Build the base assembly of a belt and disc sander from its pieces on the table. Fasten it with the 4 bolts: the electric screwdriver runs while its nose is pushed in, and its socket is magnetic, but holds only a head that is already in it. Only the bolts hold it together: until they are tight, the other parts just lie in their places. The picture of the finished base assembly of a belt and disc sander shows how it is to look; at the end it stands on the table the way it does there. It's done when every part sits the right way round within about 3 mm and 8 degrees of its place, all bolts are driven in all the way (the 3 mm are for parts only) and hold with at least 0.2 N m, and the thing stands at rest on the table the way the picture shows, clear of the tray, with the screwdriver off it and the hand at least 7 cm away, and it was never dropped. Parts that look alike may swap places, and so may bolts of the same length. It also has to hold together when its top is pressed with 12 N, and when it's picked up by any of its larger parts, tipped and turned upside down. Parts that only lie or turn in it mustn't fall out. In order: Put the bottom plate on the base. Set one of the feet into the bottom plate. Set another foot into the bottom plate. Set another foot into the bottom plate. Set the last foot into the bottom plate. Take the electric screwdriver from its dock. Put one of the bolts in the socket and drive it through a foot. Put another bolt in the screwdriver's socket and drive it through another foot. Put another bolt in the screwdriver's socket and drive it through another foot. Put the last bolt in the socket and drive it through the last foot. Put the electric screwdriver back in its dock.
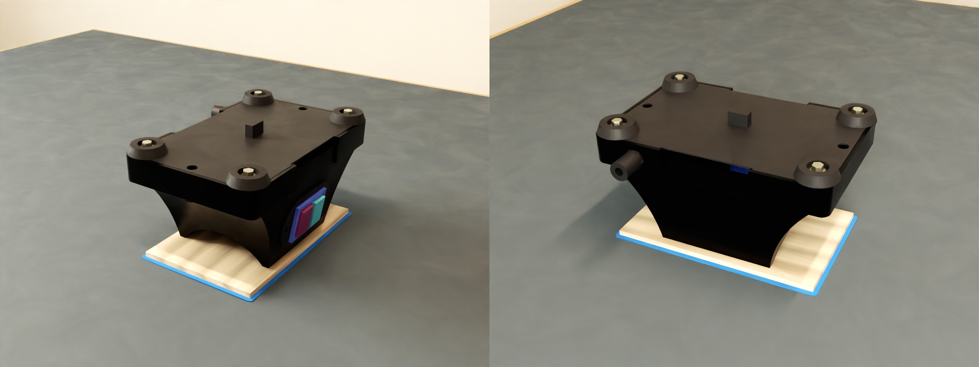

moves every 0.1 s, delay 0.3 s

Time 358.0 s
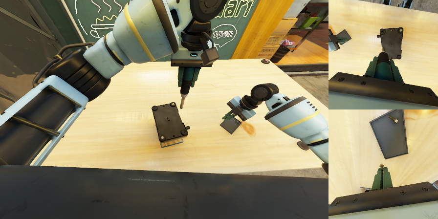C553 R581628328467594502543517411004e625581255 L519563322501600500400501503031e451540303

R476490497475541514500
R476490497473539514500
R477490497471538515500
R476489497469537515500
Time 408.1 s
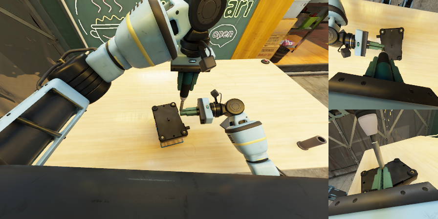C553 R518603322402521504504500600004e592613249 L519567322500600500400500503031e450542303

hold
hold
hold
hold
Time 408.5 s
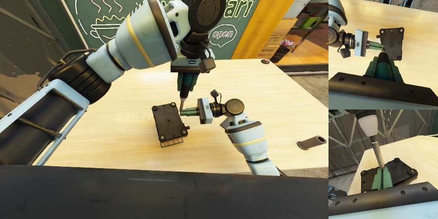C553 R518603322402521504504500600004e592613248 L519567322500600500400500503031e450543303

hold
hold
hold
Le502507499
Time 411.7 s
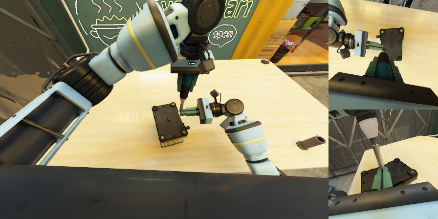C553 R518603322402521504504500600007e592613249 L519568322500600500400500503031e450545303

R512500499
R523498499
R530495496
R532494493502499498538
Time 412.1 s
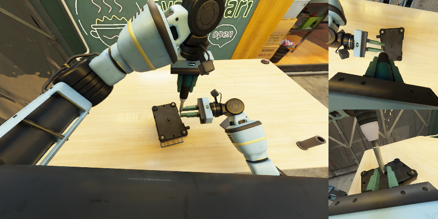C553 R518603322402520504504500600022e592613249 L519569322500600500400500503031e450545303

R529496491510497491500
R525499490518494483500 L498499501
R522500490523491477500 L489499506e488494502
R522501489524488474500 L477500512e475489504
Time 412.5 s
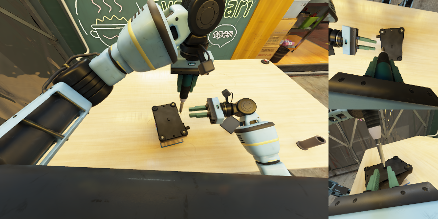C553 R531601320403523503503497600037e602610246 L519569322500600500400500503031e450545303

R522501489523485474500 L464502519e462484504
R523501489522483474500 L456504524e455480502
R523499489521480474500 L455505525e456477498
R524498489519478474500 L460507522e463479496
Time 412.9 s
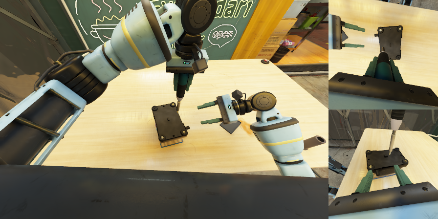C553 R540600316413549503486469594060e610603247 L514569325500600500400500503031e445543304

R524498489516477474500 L469506517
R524501489514476474500e519469513 L477507512
R525498490512474475500e523457512 L485505509
R526498489509473475500e521454512 L489507506
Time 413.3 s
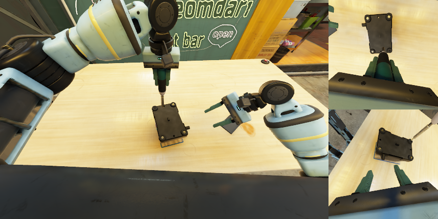C553 R550600312438578502446455571060e619593251 L496571335501600500400501503031e427534304

R526497489506473475500e516456513 L493509503
R524496490504474476500e511460512 L496510501
R519495492502479482500e506469510 L499505500501500500500
R513497494500486488500e503480507 L500501500
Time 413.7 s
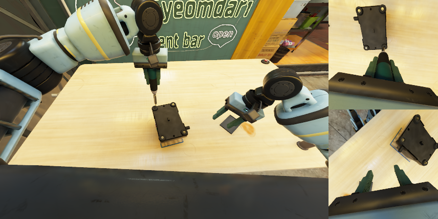C553 R560599307471596501411473536060e627577256 L488574339500600500400500503031e421535303

R506499497500493494500
R502499500500498498500
R500500500
hold
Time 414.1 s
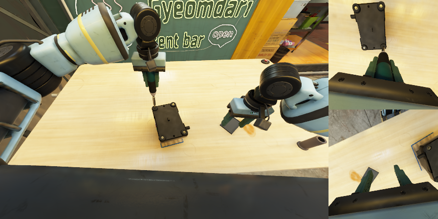C553 R569598303499600499400499506060e631563260 L487577339500600501400500503031e420537303

hold
hold
hold
hold
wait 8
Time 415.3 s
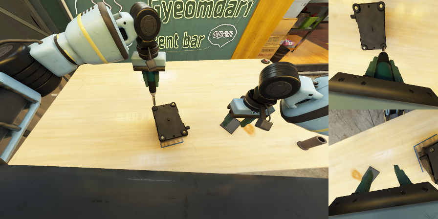C553 R569598303500600499400500504060e630563261 L487577339500600501400500503031e420537303

hold
hold
hold
hold
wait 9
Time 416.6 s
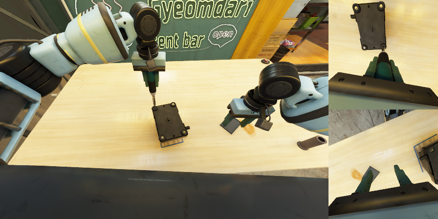C553 R569598303500600499400500504060e630563261 L487577339500600501400500503031e420537303

hold
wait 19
L500501500
L499503500
L499505500
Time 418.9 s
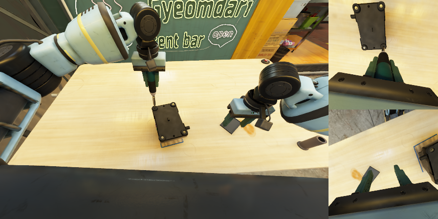C553 R569598303500600499400500504060e630563261 L487577339500600501400500503031e420537303

L499505499
L500504499
L500502500
L500501500
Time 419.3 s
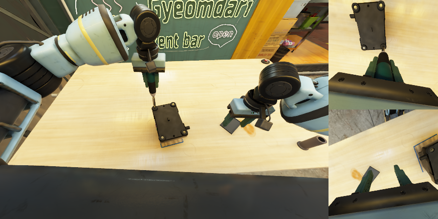C553 R569598303500600499400500504060e630563261 L487579339500600501400500503031e420538303

L500501500
hold
L500500500
L500500500
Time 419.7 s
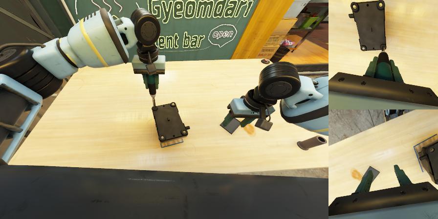C553 R569598303500600499400500504060e630563261 L487580339500600501400500503031e419538303

L500501500
L500501500
hold
L500500500
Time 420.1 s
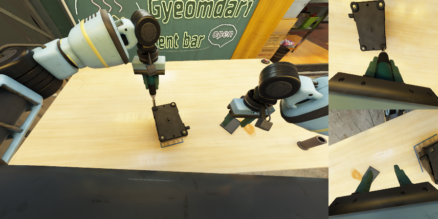C553 R569598303500600499400500504060e630563261 L487581339500600501400500503031e419539303

L500501500
hold
L500501500
hold
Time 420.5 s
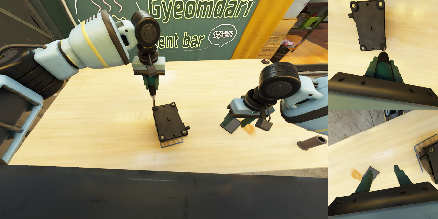C553 R569598303500600499400500504060e630563261 L487581339500600501400500503031e419539303

L500501499
hold
L500500500
L500500500
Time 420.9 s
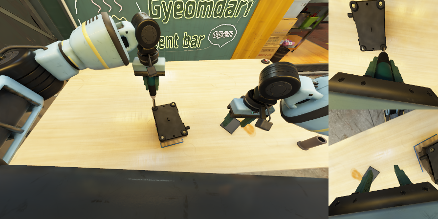C553 R569598303500600499400500504060e630563261 L487582339500600501400500503031e419540303

hold
hold
hold
Le514547500
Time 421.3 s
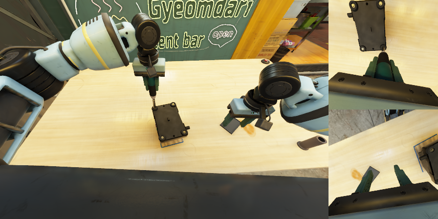C553 R569598303500600499400500504060e630563261 L487583339500600501400500503031e419540303

hold
hold
hold
hold
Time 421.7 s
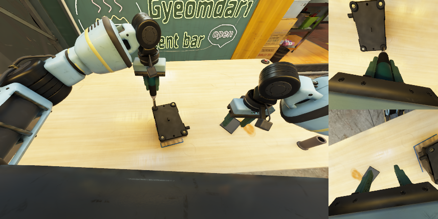C553 R569598303500600499400500504060e630563261 L487583339500600501400500503031e422551303

hold
hold
hold
hold
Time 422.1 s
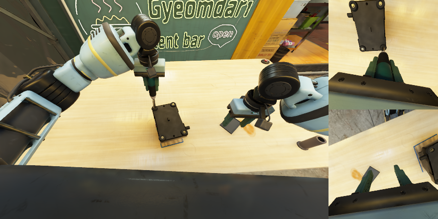C553 R569598303500600499400500504060e630563261 L487583339500600501400500503031e423552303

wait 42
L500501500
L500504500
L500506500
L500507500
L500506500
hold
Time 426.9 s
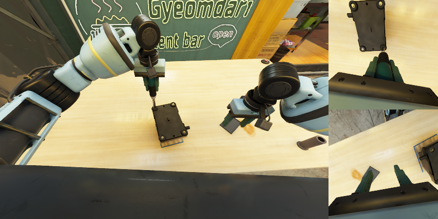C553 R569598303500600500400500504060e630563261 L487583339500600501400500503031e423552303

L500506500
hold
L500506500
hold
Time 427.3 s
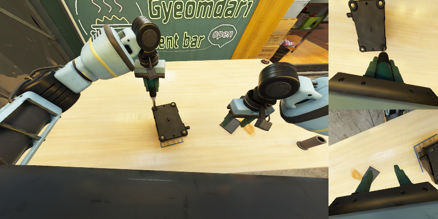C553 R569598303500600499400500504060e630563261 L487584339500600501400500503031e423553303

L500506500
L500506500
L500506500
L500506500
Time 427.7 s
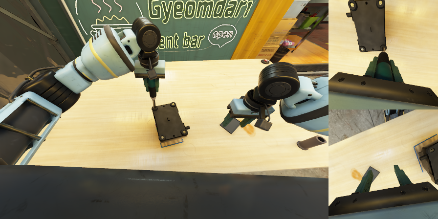C553 R569598303500600499400500504060e630563261 L487585339500600501400500503031e422553303

L500507500
hold
hold
hold
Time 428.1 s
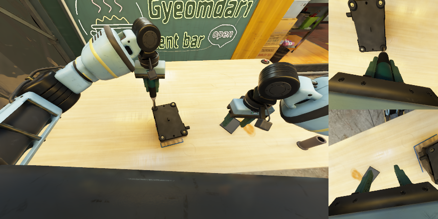C553 R569598303500600499400500504060e630563261 L487585339500600501400500503031e422553303

hold
hold
L500507500
hold
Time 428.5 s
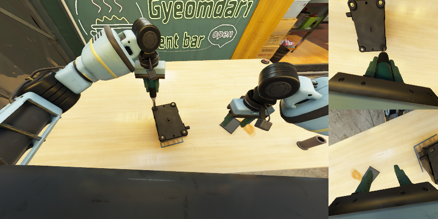C553 R569598303500600500400500504060e630563261 L487585339500600501400500503031e422553303

hold
hold
hold
hold
